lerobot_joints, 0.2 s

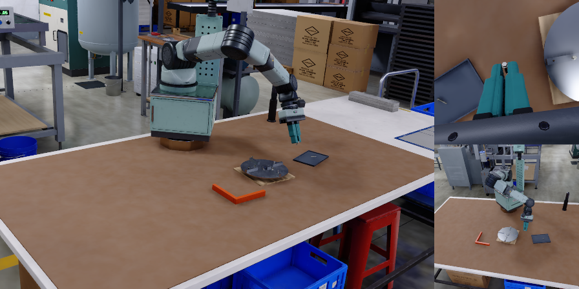R joints -38 70 60 112 -108 66 -62, 149 467 113, 36 26 -90, 61 -80 1, 6. Camera 1976 261 739, -94 -5 -35, -8 99 7
{"j1.pos": -37.6, "j2.pos": 69.7, "j3.pos": 60.2, "j4.pos": 112.0, "j5.pos": -107.9, "j6.pos": 66.0, "j7.pos": -62.3, "grip.pos": 7}

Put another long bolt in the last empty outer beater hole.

{"j1.pos": -38.2, "j2.pos": 68.5, "j3.pos": 56.1, "j4.pos": 118.8, "j5.pos": -119.4, "j6.pos": 70.2, "j7.pos": -51.0, "grip.pos": 0}
